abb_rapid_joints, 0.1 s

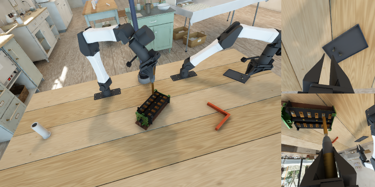R joints 56 -3 86 59 90 -1, 261 -4 237, 34 51 -79, -83 55 0, 30. L joints -62 46 54 84 87 10, 260 649 63, 1 -9 -100, -95 29 -4, 21. Camera 820 -147 682, -70 9 -70, 23 97 -11
T_ROB_R: MoveAbsJ [55.8,-2.7,85.8,59.2,89.6,-0.5], vmax, fine, tool0;
T_ROB_R: g_MoveTo 29.6;
T_ROB_L: MoveAbsJ [-62.5,46.2,54.0,84.0,87.1,10.2], vmax, fine, tool0;
T_ROB_L: g_MoveTo 21.4;

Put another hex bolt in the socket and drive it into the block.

T_ROB_R: g_MoveTo 24.9;
T_ROB_L: MoveAbsJ [-64.3,50.3,48.8,87.0,88.4,9.2], vmax, fine, tool0;
